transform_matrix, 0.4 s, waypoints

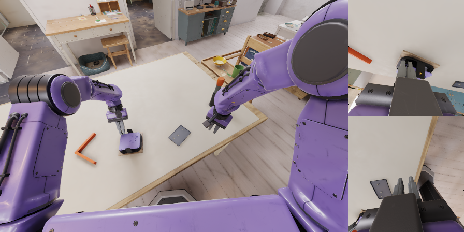R 427 -225 111, 1 0 -100, -70 -71 0, 16. L 485 251 47, -51 -4 -86, 25 -96 -11, 6. Base. Camera 123 -6 652, 59 -5 -80, -8 -100 0
right matrix: 0.714 -0.700 0.006 0.427 -0.700 -0.714 -0.005 -0.225 0.007 0.000 -1.000 0.111; gripper: 0.016
left matrix: 0.823 0.250 -0.510 0.485 0.271 -0.962 -0.036 0.251 -0.499 -0.109 -0.859 0.047; gripper: 0.006
base: 0.000 0.000 0.000

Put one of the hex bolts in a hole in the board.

left matrix: 0.823 0.251 -0.510 0.486 0.271 -0.962 -0.036 0.251 -0.499 -0.108 -0.860 0.044; gripper: 0.000
